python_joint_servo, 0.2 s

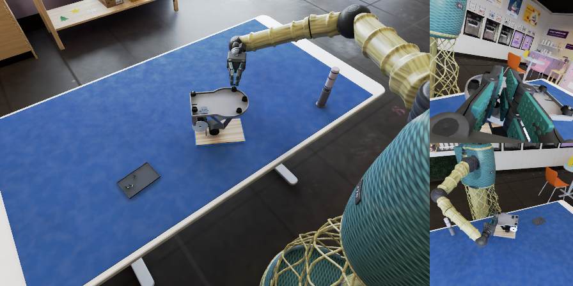R joints 76 67 78 72 -4 -100 -116, 667 -461 241, -28 96 -2, 96 28 0, 8. Torso joints 729. Base. Camera 395 410 981, 23 -57 -79, -92 -38 0
arm.servo_j([1.321, 1.168, 1.368, 1.263, -0.066, -1.741, -2.021])
arm.gripper.move(0.008)
torso.move(0.729)
base.move(0.000, 0.000, 0.000)

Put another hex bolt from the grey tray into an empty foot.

arm.servo_j([1.318, 1.165, 1.366, 1.260, -0.065, -1.741, -2.025])
arm.gripper.move(0.000)
